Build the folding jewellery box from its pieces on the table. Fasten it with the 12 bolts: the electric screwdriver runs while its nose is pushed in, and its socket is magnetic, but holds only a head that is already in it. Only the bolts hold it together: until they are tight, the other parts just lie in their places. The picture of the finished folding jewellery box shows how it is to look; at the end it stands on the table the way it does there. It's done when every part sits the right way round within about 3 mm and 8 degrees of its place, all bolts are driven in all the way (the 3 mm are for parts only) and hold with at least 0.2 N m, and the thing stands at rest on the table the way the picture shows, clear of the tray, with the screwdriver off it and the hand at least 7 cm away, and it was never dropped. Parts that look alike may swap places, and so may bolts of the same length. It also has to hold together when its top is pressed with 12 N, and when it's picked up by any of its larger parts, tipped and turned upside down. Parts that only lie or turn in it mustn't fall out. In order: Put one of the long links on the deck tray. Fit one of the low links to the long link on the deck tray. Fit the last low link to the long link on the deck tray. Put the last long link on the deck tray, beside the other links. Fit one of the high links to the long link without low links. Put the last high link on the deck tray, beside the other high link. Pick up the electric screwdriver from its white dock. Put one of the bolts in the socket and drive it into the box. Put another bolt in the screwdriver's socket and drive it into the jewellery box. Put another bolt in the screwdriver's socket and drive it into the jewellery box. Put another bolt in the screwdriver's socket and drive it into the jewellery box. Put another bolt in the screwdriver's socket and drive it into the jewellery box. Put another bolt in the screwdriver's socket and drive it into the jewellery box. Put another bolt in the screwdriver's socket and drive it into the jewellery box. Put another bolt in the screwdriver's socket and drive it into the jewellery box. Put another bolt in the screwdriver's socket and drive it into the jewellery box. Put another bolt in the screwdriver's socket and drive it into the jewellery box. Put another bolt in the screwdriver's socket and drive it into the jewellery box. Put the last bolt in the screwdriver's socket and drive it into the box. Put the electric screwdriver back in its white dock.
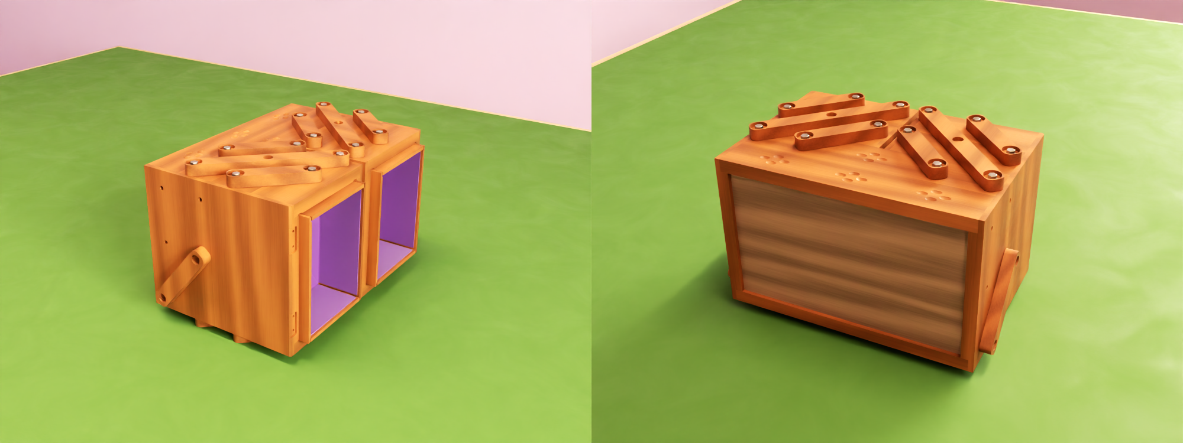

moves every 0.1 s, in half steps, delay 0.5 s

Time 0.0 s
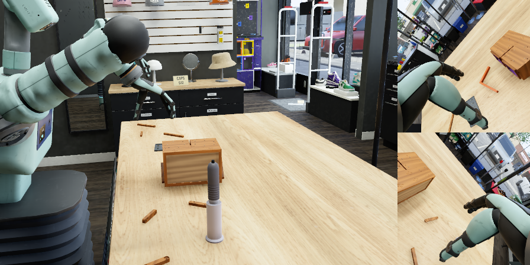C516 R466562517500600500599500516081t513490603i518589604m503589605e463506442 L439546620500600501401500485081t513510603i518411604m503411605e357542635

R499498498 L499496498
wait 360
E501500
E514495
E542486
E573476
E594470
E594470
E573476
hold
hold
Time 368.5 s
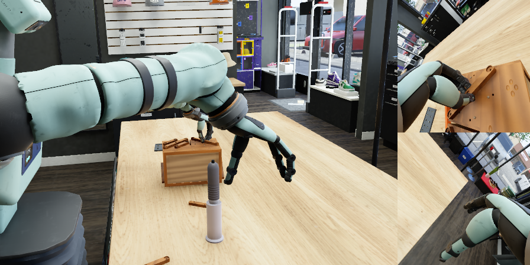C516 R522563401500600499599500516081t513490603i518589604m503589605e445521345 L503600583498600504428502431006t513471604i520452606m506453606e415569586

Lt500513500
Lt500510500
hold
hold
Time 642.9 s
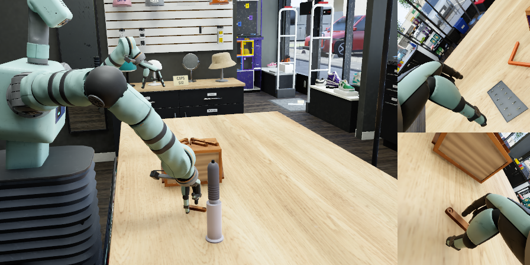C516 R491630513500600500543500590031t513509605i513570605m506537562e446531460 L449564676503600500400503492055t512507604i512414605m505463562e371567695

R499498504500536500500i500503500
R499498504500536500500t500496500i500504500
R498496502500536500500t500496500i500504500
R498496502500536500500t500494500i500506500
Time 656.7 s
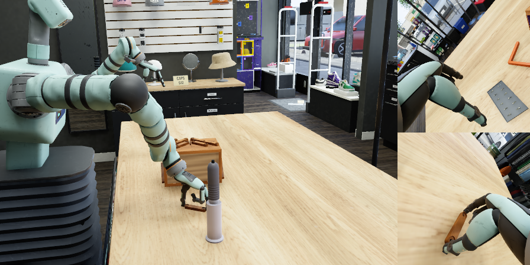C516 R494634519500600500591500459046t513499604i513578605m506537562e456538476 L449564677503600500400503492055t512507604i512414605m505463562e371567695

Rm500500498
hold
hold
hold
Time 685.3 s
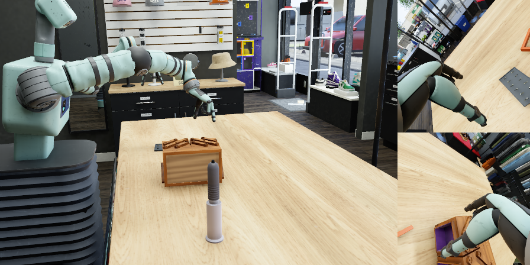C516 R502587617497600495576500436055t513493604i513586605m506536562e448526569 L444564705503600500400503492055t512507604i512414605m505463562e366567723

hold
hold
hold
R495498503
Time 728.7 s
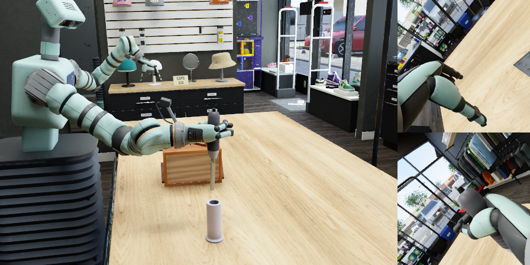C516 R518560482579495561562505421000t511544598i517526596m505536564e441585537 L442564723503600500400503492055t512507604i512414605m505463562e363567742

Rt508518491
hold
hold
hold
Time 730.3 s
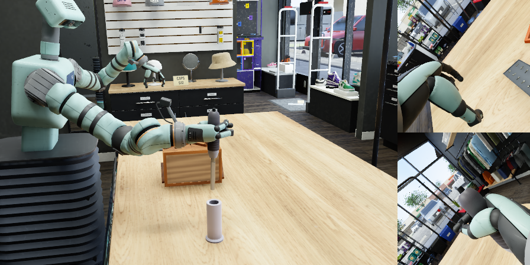C516 R518560482579495561562505421000t510543598i517527598m505536564e440585538 L448570707502600499400502497040t512497600i512426599m505463562e370567741

Rt508517491 L511572454498508498500i501511500
Ri502491493 L512576458498506500500i501505500e503566455
Ri502490493 L513578462498506500500t500494500i500504500
L513578466500506500500i500501500
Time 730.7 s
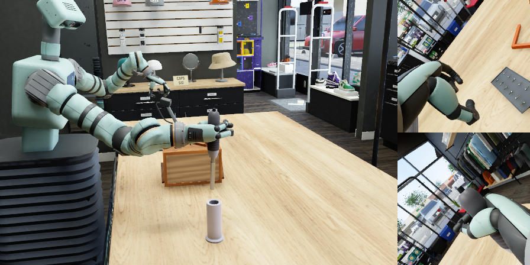C516 R518560482579495561562505421000t510544598i517527597m505536564e441585537 L455584691501600498400501504018t514483590i514441591m505463562e381578733

Ri502492495 L512580472500506500500t500500498i501506497
Ri502491494 L508580474498506500500t501494495i502511493m500500498
Rt508516492 L506578475498506500500t502487492i504516490m500500497
Ri502491493 L507570479500506498500t502485492e485534464
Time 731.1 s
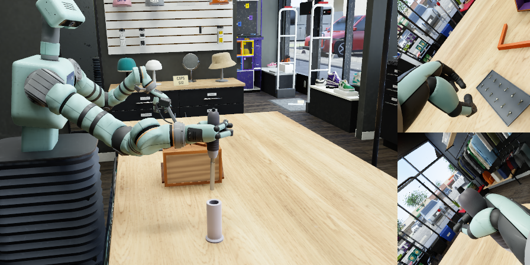C516 R518560482579495561562505421000t510544598i517526597m505536564e441585537 L458602681501600497400501509006t514475591i515450592m505463562e381592724

L506560483500504498500t499502504i498492505m500500502
L502544488500502500500t499502503m500500502
Ri502493495 L499528492500502500500
L498512498m500500501
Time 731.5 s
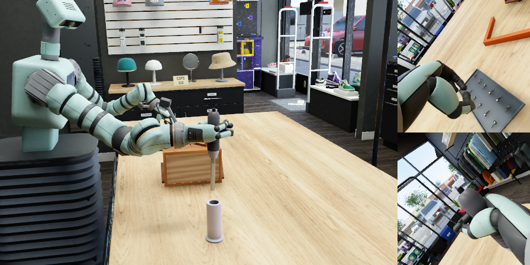C516 R517560482579495561562505421000t510544598i517527598m505536564e441585537 L461620675499600496401500514000t515469587i517459587m505464560e378601716

Li500499500
Rt508515492
hold
hold
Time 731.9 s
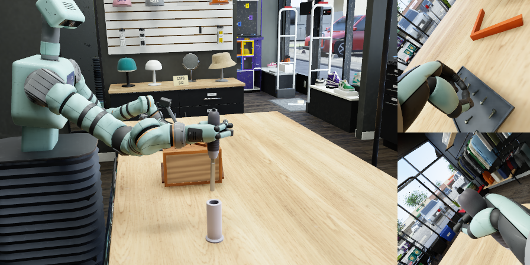C516 R518560482579495561562505421000t510545598i517527597m505536564e440585537 L462631672499600496401500516000t514469590i515452592m505464561e376605711

hold
Rt508514493
hold
Ri502492495
hold
hold
Ri502491494
hold
hold
hold
Ri502490493
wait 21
Ri502490493
hold
hold
hold
hold
hold
hold
hold
hold
hold
hold
hold
hold
hold
hold
Rt509514493
hold
Ri502489492
hold
hold
hold
hold
hold
hold
hold
hold
hold
hold
hold
hold
hold
Rt508514493
hold
hold
hold
hold
L498498500500502500500
L500500500500506500500
L502502498498510498500
L502502498498512498500
L500502498500512500500
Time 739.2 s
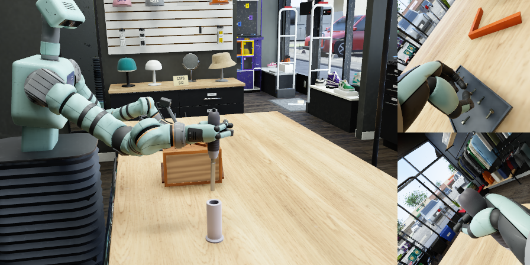C516 R518560482579495561562505421000t511545598i517527597m505536564e440585537 L462631672500600496401500516000t514470590i515451592m505464562e376606711

L499502496500512500500
L499502496500512500500
L500502498500512500500
L500504498498512500500
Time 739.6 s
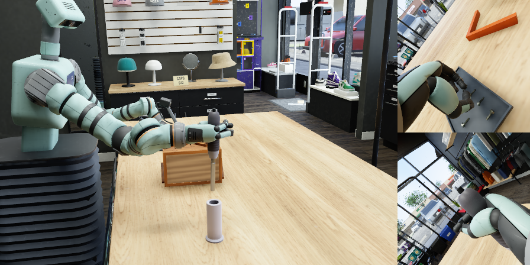C516 R518560482579495561562505421000t511545598i517527597m505536564e440585537 L463632671500600496403501523000t514470590i515451592m505464562e376605712

L500510500
L498512500500504500500
hold
hold
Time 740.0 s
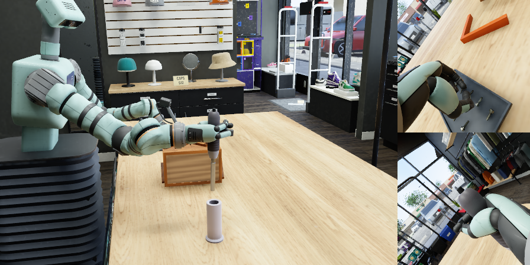C516 R518560482579495561562505421000t511545598i517527597m505536564e440585537 L463633670499600496405500531000t514470590i515451592m505464562e377604713

hold
hold
hold
hold
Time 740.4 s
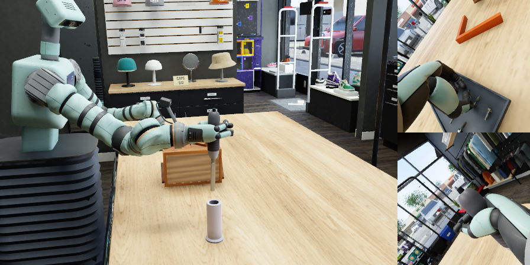C516 R518560482579495561562505421000t511545598i517527597m505536564e440585537 L463636670499600496407500536000t514470590i515451592m505464562e377604713

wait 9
L498498502
L498500502
L498500500
hold
L498498500
Lt500496500i500504500
Lt500495500i500505500
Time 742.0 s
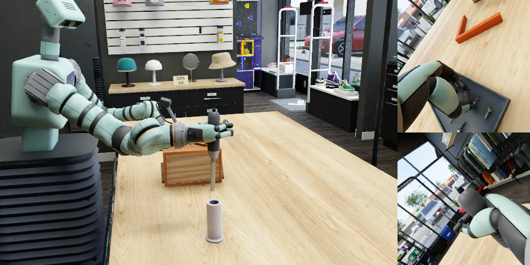C516 R518560482579495561562505421000t511545598i517527597m505536564e440585537 L463636670499600496407500536000t514470590i515451592m505464562e377604713

hold
L498498502t500496501i500504500
L498500502t501500500i500501499
Lt501500499m500500499
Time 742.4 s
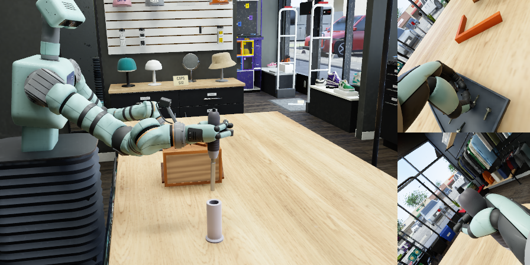C516 R518560482579495561562505421000t511545598i517527597m505536564e440585537 L463636670499600496407500536000t514469590i515452592m505464562e377604713

Li500501499m500500498
L498498500
Lm500500498
Lm500500498
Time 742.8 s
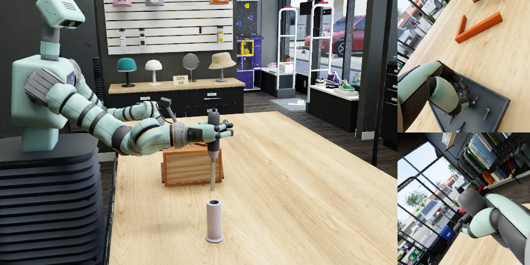C516 R517560482579495561562505421000t511545598i517527597m505536564e440585537 L463636670499600496407500536000t514466591i516455592m505464562e377604713

Rt508514494 Lt500499500
hold
Rt508514493 L496500503
hold
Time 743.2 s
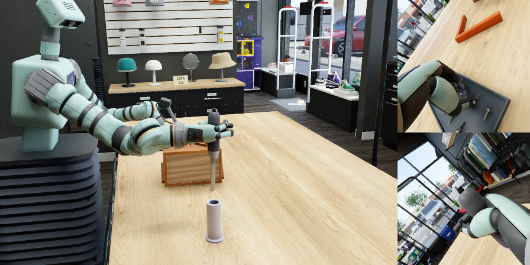C516 R518560482579495561562505421000t511545598i517527597m505536564e440585537 L463636670499600496407500536000t515467590i516455591m506464560e377604713

Rm500499497
L498498500
hold
Le516464538
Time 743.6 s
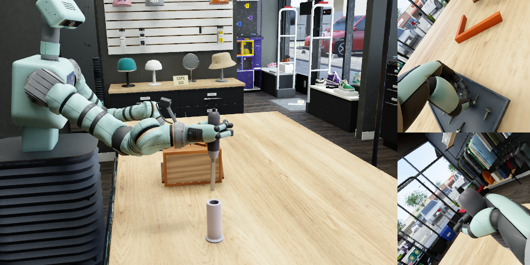C516 R518560482579495561562505421000t510544599i517527597m505536564e440585537 L463636670499600496407500536000t515467590i516455591m506464559e377604713

hold
hold
hold
hold
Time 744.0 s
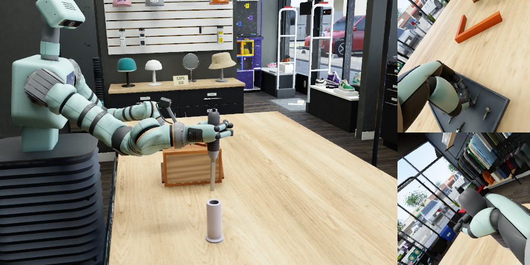C516 R518560482579495561562505421000t511545598i517527597m505536564e440585537 L463636670499600496407500536000t515467590i516455591m506464559e377604713

hold
hold
hold
hold
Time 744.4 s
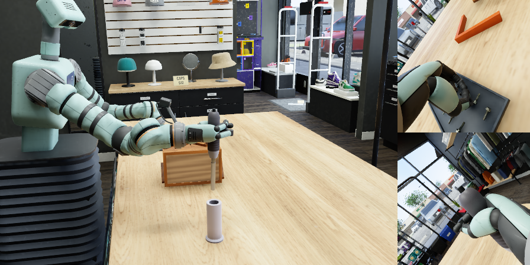C516 R518560482579495561562505421000t511545598i517527597m505536564e441585537 L463636670499600496407500536000t515467590i516455591m506464559e379599718

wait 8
Lt499499499
hold
hold
Rt508513494
Lt500499500
hold
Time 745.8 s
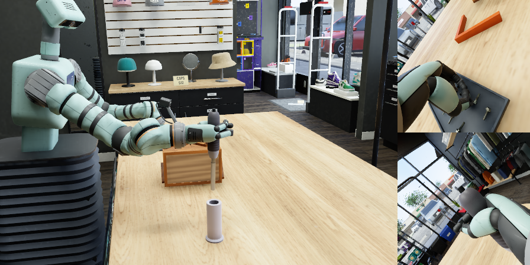C516 R518560482579495561562505421000t511545598i517527597m505536564e441585537 L463636670499600496407500536000t515467590i516455591m506464559e379599718

hold
hold
hold
Rt508514493
hold
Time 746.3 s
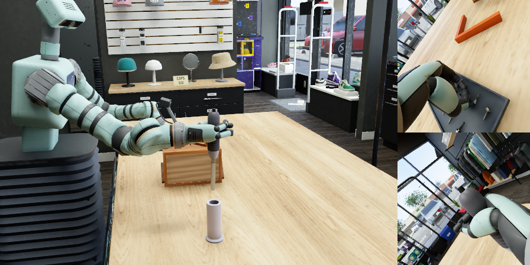C516 R518560482579495561562505421000t511544598i517527597m505536564e441585537 L463636670499600496407500536000t514467590i516455591m506464559e379599718

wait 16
R496488511498498500500 L498492500
R492478526498496500500 L498482500t501499500
R488464544500492500500e508494525 L498462498502500498500
R485452561500486500500 L497442494505502495500
R480446570498484500500 L499432490513506490500t500499499
R477444574498484500500e509494533 L502430486520508483500
R477446576498484500500 L504436485523510480500
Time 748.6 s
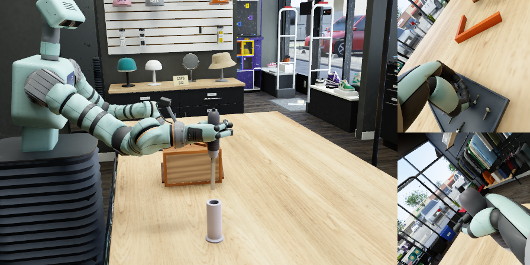C516 R517559484578495562562505422000t511544598i517527597m505536564e441585539 L463635670499600496407500536000t514467590i516455592m506464559e379599718

R480454580498482500500 L502448486525512480500
R480460586500480500500e504496540 L500456484527512480500
R479466590500480500500 L498460484527512480500
R477478590498478500500 L498462486525512480500
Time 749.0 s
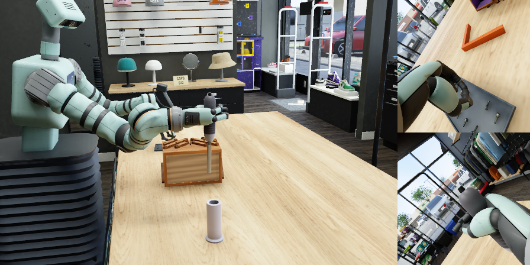C516 R514549497572496569569505428000t511544598i517527597m505536564e442584546 L464623668505600503408503539000t515466590i516455592m506464559e383595720

R475488591498478500500e488508544 L498466486525512480500
R473492591498478500500 L500466486527512478500
R475494591498478500500e485510547 L500468486527512478500
R477498590498478500500 L500472486525510480500
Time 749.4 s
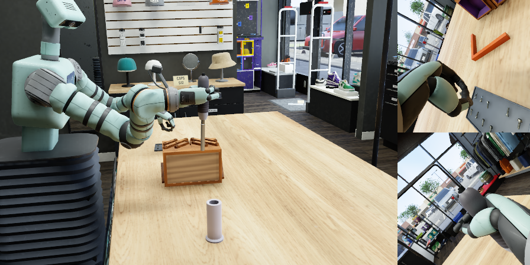C516 R509541516563495577577505437000t511545598i517527597m505536564e443584555 L465612665521595522413509548000t514466590i516455592m506464559e388593719

R477496590500478500500e476524532 L502474486525510480500
R477498590500478500500e467540511 L500476486527512480500
R475498591498478500500e463548493 L500476486527512478500
R473496591498478500500e461548484 L500478484525512478500
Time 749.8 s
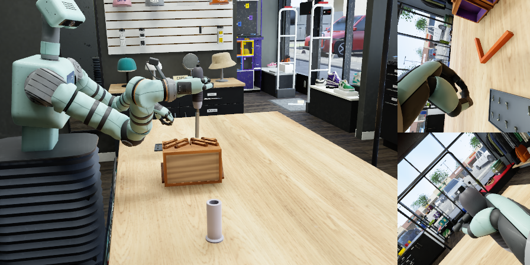C516 R504538536551496586586504449000t511545598i517527597m505536564e440586565 L466605662539584537419512558000t514466590i516455592m506464559e391592718

R473496593500478500500e465544479 L498482484527512480500
R473498593500478500500e468538476 L500482486527512480500
R473498591498478500500e474532472 L500484488525512480500
R473498591498480500500e479526467 L500486488525512478500
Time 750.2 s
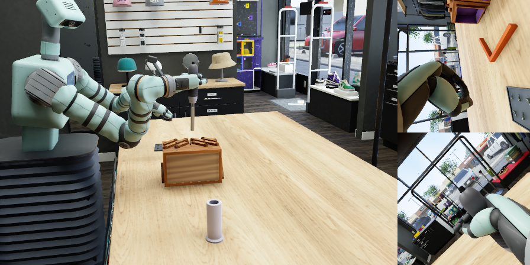C516 R499539556538496593593504462000t511545598i517527597m505536564e433593569 L467599660554568549426511567000t514466590i516456592m506464559e394592717

R473500591500480500500e483522464 L500488486527512478500i500502499
R475500591500478500500e490514461 L502490488524510482500
R475500589500478500500e498506460 L502492490520508485500
R473500587498478500500e504500461 L501496490516508487500
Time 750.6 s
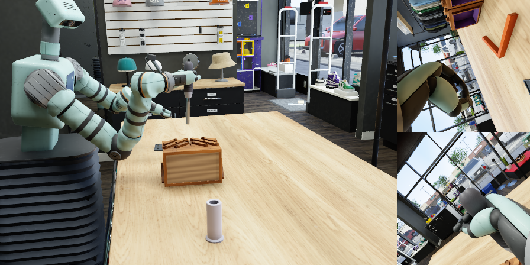C516 R493538577523497597597504477000t511545598i517527597m505536564e426601564 L467595657568547555434508575000t514466590i516456592m506464559e396590717

R471502587498478500500e510494460 L499496494513506490500
R471500587500478500500e519488463 L499496496
R471500587500480502500e520486485 L497498496502502498500
R473498589498480500500e522480501 L498498498
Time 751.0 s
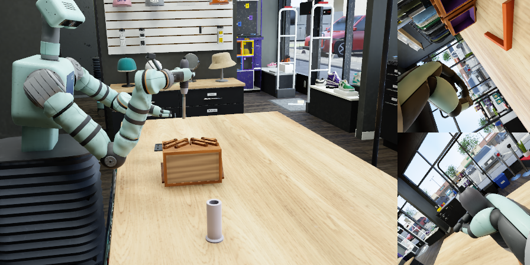C516 R487538597508497600600503492000t511545598i517527597m505536564e424605557 L469592654579526556441502581000t514466590i516456591m506464558e398587717

R473496591498478500500e524476513
R475496589498480500500e528474514
R475496589500480500500e529472518
R473498589500480500500e529468520
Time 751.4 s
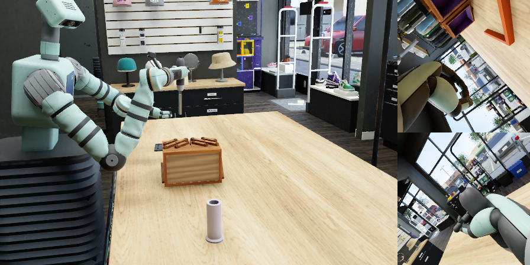C516 R480539617492497600600503508000t511545598i517527597m505536564e427603551 L469592652582517555444500583000t514466590i516456591m506464558e399587717

R473498589498480500500e528466526
R473500589498480500500e530462526
R471500591498478502500e532456526
R471500589498480502500e532450528 Li500501500
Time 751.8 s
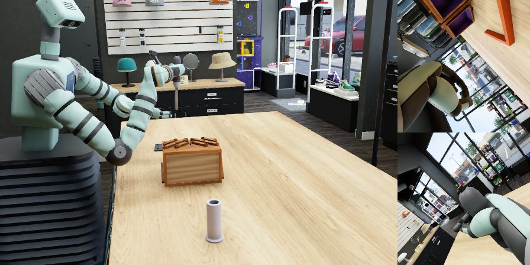C516 R474539637477497597597504523000t511545598i517527597m505536564e432597555 L469592652582516555445500583000t514466590i516456591m506464558e399587718

R471500589500480500500e533444530
R475508578500482500500e525452531
R481518561498486500500e518462524 Li500501499
R488524538498492500500e510478511
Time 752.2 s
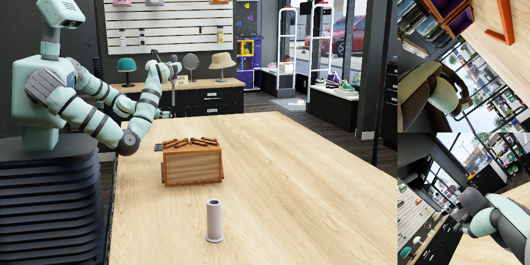C516 R468539657462497592592504539000t511545598i517527597m505536564e439589561 L469592653582516555444500583000t514466590i516456591m506464558e399587717

R494526513
R498518498
R497506496500500498500i503489492
hold
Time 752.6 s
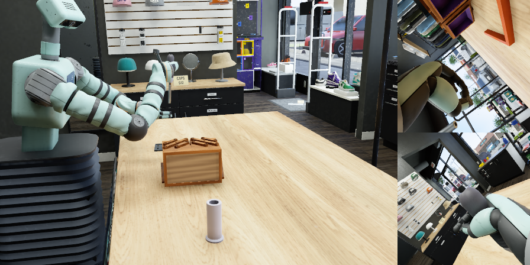C516 R462541676448497585585505552000t511545598i517527597m505536564e444579567 L469592653582516555444500583000t514466590i516456592m506464558e399587717

hold
Ri502489492
hold
hold
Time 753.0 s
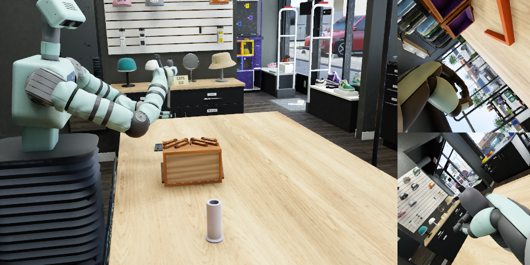C516 R461546679446497584584506554000t511545598i517527597m505536564e443580567 L469592653582516555445500583000t514466590i516456591m506464558e399587718

hold
Lt501499500
hold
hold
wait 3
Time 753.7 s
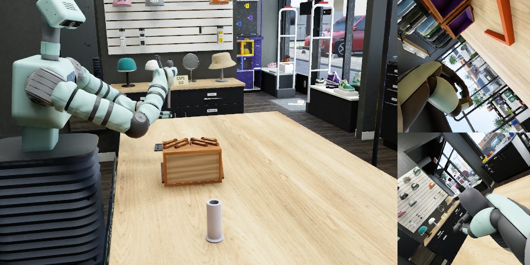C516 R461546679446497584584505554000t511545598i517527597m505536564e443580567 L469592653582516555445500583000t514466590i516456591m506464558e399587718

hold
hold
hold
hold
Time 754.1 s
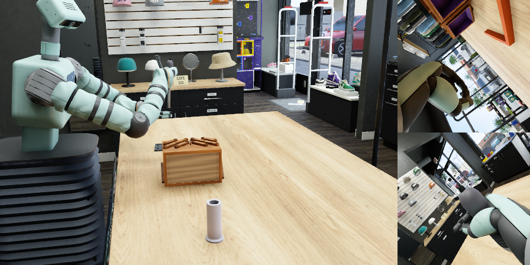C516 R461546679446497584584505554000t511545598i517527597m505536564e443580567 L469592653582516555445500583000t515466590i516456591m506464558e399587718

hold
hold
hold
hold
Li500501500
Lt500498499
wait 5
Rt509513494
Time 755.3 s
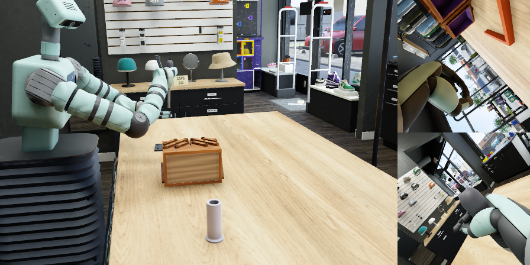C516 R461546679446497584584505554000t511545598i517527597m505536564e443580567 L469592653582516555445500583000t515466590i516456592m506464558e399587718

hold
hold
hold
hold
hold
Rt509514493
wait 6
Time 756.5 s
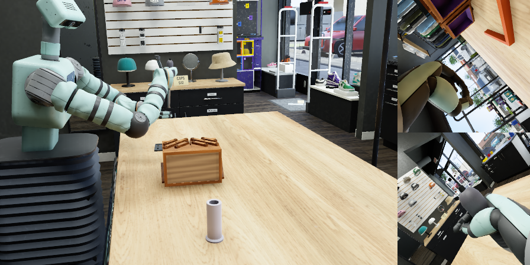C516 R461546679446497584584505554000t511545599i517527597m505536564e443580567 L469592653582516555445500583000t515466590i516456592m506464558e399587718

hold
hold
Lt499499500
hold
hold
Li500502499
hold
hold
Lt501498499
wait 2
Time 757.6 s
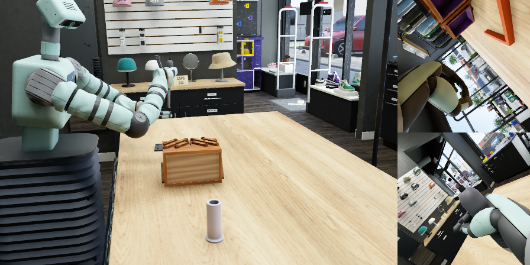C516 R461546679446497584584505554000t511545599i517527597m505536564e443580567 L469592653582516555445500583000t514466590i516456592m506464558e399587718

hold
hold
hold
hold
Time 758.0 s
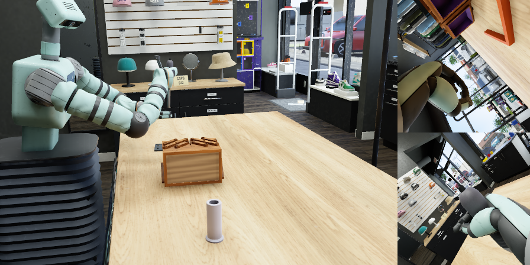C516 R461546679446497584584505554000t511545599i517527597m505536564e443580567 L469592653582516555445500583000t514466590i516456592m506464558e399587718

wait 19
R499492490502502498500
R501486480506506497500
R503480463510510499500
R505478449514516498500
R508482446512520498500
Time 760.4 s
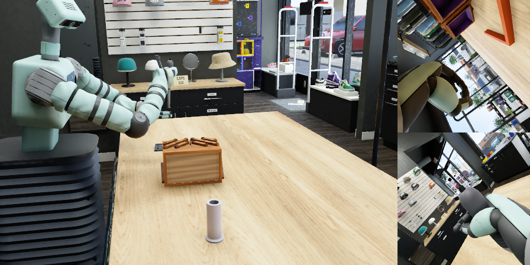C516 R461546679446497584584505554000t511545599i517527597m505536564e443580567 L469592653582516555445500583000t514466590i516456592m506464558e399587718

R511492452506524499500
R514500461500524500500e473536492
R513504468500520502500e484522486
R508508474500516502500
